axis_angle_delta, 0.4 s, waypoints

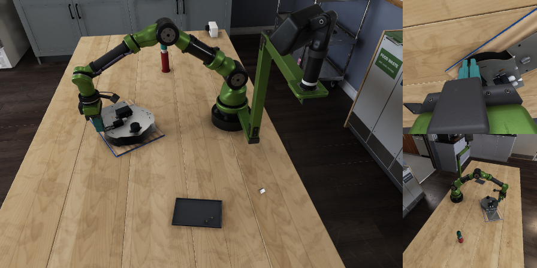R 525 75 72, -2 -1 -100, 5 -100 1, 6. Camera 250 957 765, -9 -75 -65, -99 13 0

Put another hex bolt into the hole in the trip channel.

position: 0.0 0.0 -0.3; gripper: 0.0
